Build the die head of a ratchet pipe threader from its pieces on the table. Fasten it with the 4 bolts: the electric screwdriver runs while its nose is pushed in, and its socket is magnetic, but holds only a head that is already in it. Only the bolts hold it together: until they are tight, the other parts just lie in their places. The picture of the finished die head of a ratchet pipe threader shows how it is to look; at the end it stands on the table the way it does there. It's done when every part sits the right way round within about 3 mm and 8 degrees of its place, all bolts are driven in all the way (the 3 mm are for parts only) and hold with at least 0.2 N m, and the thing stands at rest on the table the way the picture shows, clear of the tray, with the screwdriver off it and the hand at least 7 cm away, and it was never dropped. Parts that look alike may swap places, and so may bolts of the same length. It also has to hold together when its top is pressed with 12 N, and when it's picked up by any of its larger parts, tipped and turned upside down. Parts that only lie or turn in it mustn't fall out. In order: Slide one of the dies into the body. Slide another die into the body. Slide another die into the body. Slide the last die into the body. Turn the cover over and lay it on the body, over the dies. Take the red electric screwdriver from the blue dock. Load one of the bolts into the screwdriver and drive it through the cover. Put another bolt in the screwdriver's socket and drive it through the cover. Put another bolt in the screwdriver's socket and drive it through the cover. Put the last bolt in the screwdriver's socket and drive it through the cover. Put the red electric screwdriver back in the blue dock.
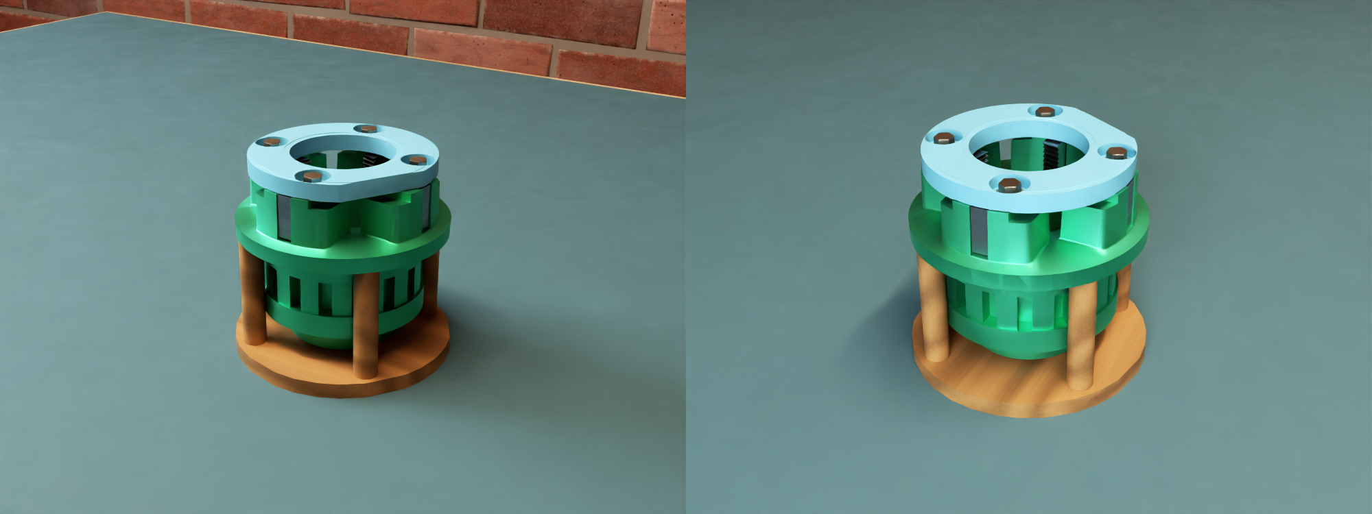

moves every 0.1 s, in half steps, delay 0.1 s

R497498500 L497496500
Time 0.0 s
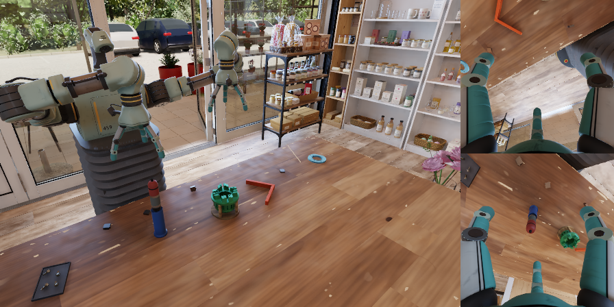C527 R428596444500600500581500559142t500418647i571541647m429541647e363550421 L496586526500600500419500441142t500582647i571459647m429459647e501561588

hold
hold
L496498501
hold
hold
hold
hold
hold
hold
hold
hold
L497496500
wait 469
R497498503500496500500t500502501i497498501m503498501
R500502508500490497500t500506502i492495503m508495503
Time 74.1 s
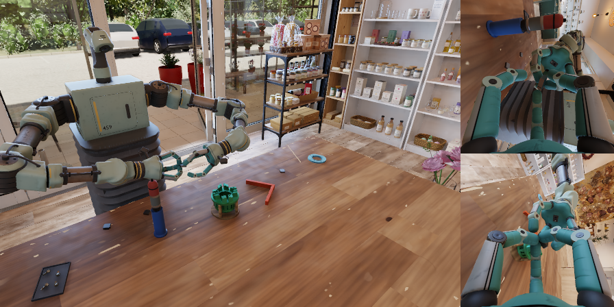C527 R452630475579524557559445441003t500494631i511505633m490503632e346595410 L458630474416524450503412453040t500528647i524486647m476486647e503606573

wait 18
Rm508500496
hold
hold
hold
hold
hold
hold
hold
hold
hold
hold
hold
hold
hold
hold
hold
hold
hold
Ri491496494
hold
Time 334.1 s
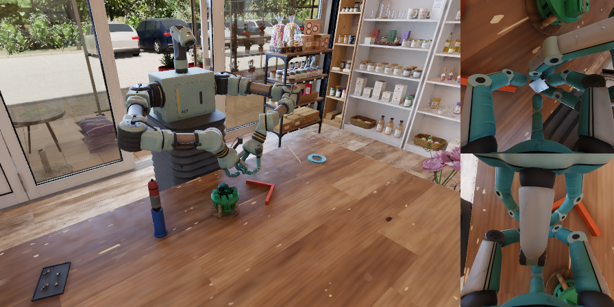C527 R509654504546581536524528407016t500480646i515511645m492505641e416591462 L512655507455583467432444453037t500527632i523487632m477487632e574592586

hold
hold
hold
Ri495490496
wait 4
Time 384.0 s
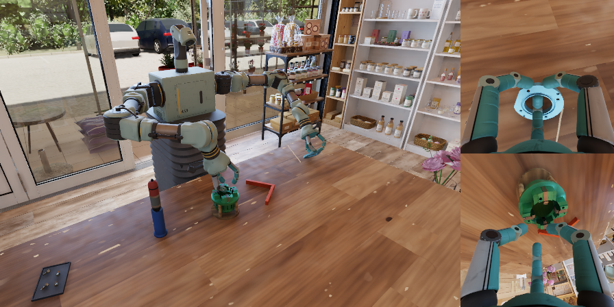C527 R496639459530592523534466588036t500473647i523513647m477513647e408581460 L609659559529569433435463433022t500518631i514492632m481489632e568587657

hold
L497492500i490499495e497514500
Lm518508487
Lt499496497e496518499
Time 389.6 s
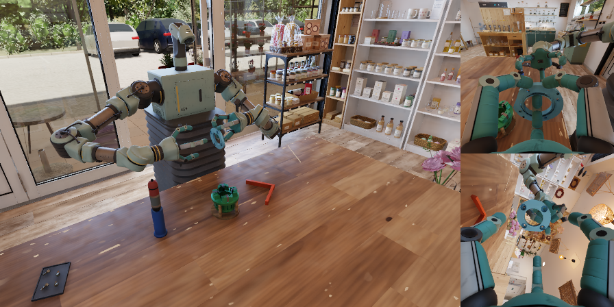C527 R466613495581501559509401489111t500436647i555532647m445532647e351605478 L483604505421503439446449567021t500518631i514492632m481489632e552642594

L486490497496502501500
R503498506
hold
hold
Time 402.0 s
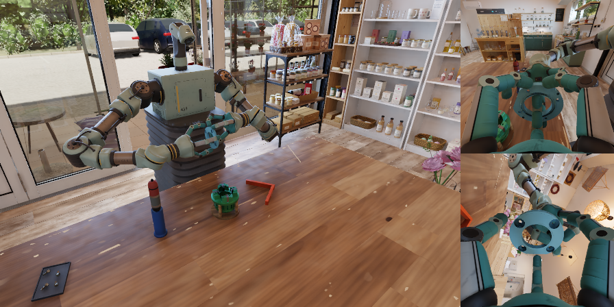C527 R478613503582493558503401484106t500439647i553530646m447530647e360613475 L479603503420500441449450570022t500518631i514492632m481489632e550642590

hold
hold
Li489500494
R501498504
hold
R501500504500500497500
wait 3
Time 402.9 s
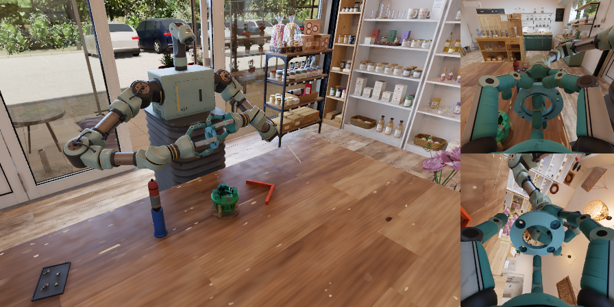C527 R478614504581492558502401484106t500439647i553530646m447530647e360614475 L479603503420500441449450570022t500518631i514492632m481489632e550642590

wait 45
Rt500506500i497498500m503499500
Rt500514500i489494500m510494500
Ri489494500m510494500
Ri495498500m509495500
Rt500492500
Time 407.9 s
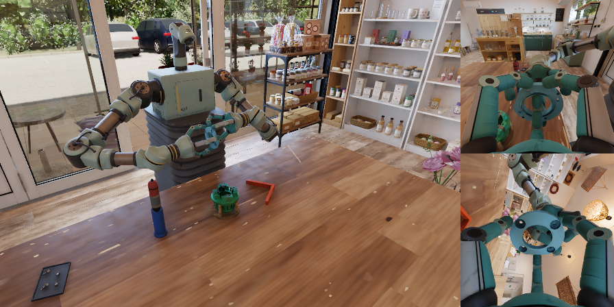C527 R478614504581492557502401484087t500449647i545526646m454526647e360614476 L479603503420500441449450570022t500518631i514492632m481489632e550642590

Rt500501500i488493499m511494499
Rt500514498i474485494m525486494
Rt500528495i462478488m536479488
Rt500525495i464480488
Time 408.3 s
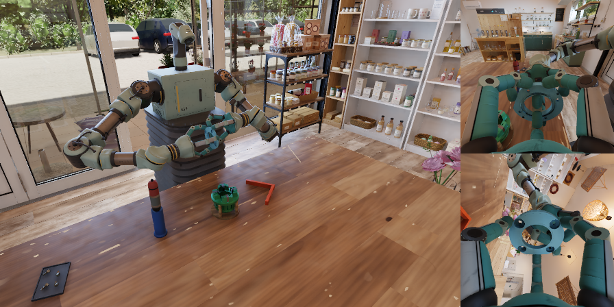C527 R479614504581492558502401484083t500449647i543524646m457523646e361614476 L479603503420500441449450570022t500518631i514492632m481489632e550643590

Rt500522496i466482489m534482489
Rt500519497i469483491m531484491
Rt500517498i471485493m528485493
Rt500516498i473486493m527486493
Rt500515498i474486494m526487494
hold
Rt500514498i474487494m525487494
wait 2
Rm526487494 Li490501494m517507488
L500496503t500499499i495500497m509504495
Lt500501500i500500501m501500500
Lt500502500i501499500m499499500
Lt500503500i503498500m498499500
Rt500515498m526488494 Lt500504500i504498500m498498500
Lt500505501i507496501m497498500
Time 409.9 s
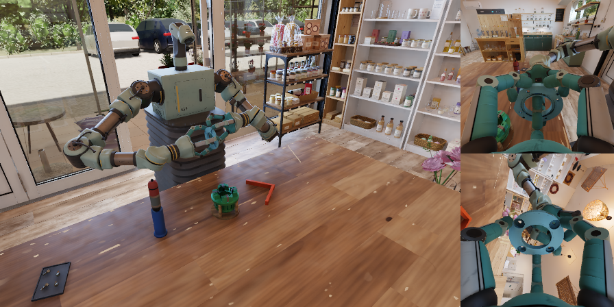C527 R478614503581492557502401484083t500448646i543524646m457523646e360614476 L479603503420499441449450570027t500520631i516491632m478487632e550643590

Rt500516498i473487493m527488493 Lt500504501m497498500
Lt500503501
Rt500517498 Li502499500m499500500
Lm502501500
Rm527488494 Lm503502500
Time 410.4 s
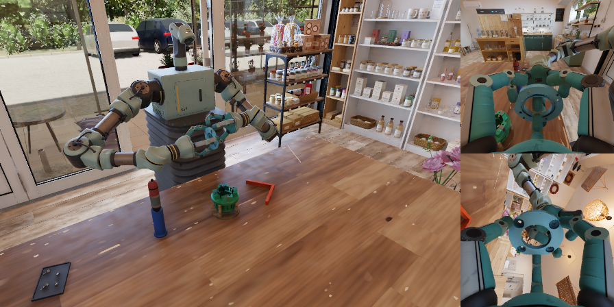C527 R478614504581492557502401484083t500448646i543523646m457523646e360614476 L479603503420500441449450570038t500525632i522487633m475485632e550642590

hold
hold
hold
hold
hold
hold
hold
Ri473488494 Lm501501500
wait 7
Lm501501499
hold
Rm527489494
hold
L504496507m502500500
L511496514
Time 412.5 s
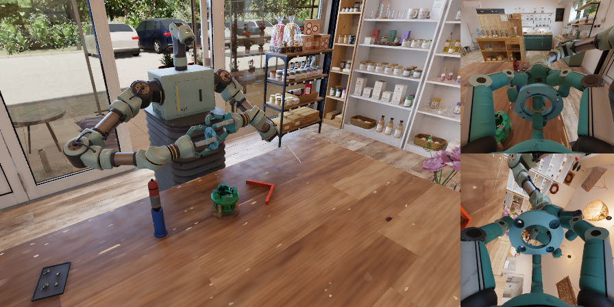C527 R478614504581492557502401484083t500448646i543523646m457523646e360614476 L479603503420500441449450570036t500526632i522487633m477487632e550642590

Rt500516498 L526498525
L540498536
L550500543503500497500m499500500
R500496503497498500500t500517498i472489493 L557500545510500493500
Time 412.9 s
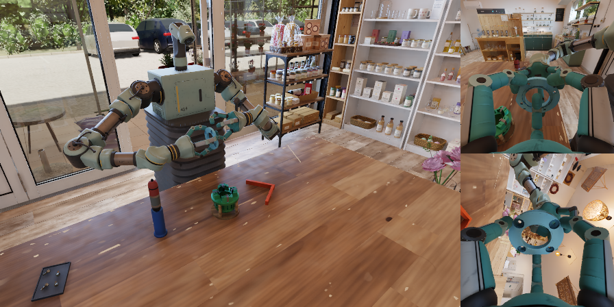C527 R478614503581492558502401484083t500448646i543523646m458523646e360614476 L484603507420500441448450570035t500526632i522487633m479487633e552642595

R501498501489500497500 L560504542520500486500e547458543
R504500496479500496500 L560508539528500480500t500501500m499500500
R506502491466500495500 L554514536536498474500
R507502487456500493500 L553518535542496468500
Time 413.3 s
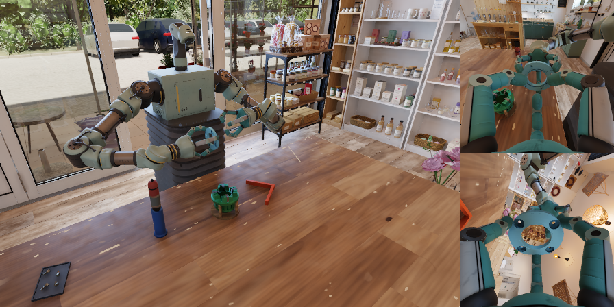C527 R479614503581496558500400492083t500448646i543524646m457523646e361613475 L495605514420515441443447563036t500526632i522487633m478487633e560635604

R505504486449500492500 L551522533545496466500
R507506484445498491500 L551522533543494464500i501500500
R507506484443496492500 L548520533543492464500
R508506483443494492500 L548518533543490464500
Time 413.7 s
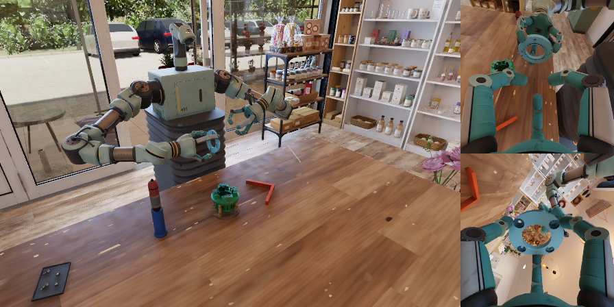C527 R480616500581510558495403524083t500448646i543524646m457523646e362608472 L505610520429547447430445546037t500526632i523487633m477487633e570619607

R508506483443492492500 L548518533543490464500
R508508480445490491500t500516498 L548520531542490463500t500501500i501499500m499499500
R507508482446488492500 L546518531542488463500
R507506482446486492500 L546518531539486463500
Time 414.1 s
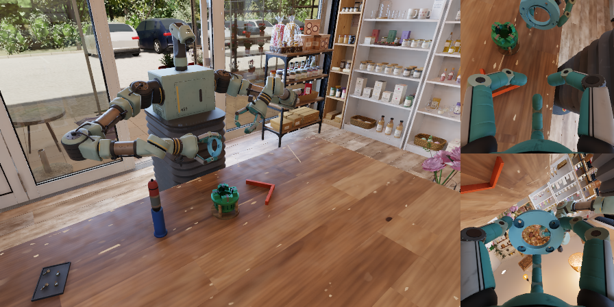C527 R482619496579526555488418556083t500448646i543524646m458523646e365603470 L514615526446574460416453527038t500527632i524487633m477487633e575603606

R508506483445484494500 L546518531538486461500
R508504483445482494500 L547522529539486460500
R508506483446480495500 L547522529538486459500
R508504483448478496500 L546522531538484459500
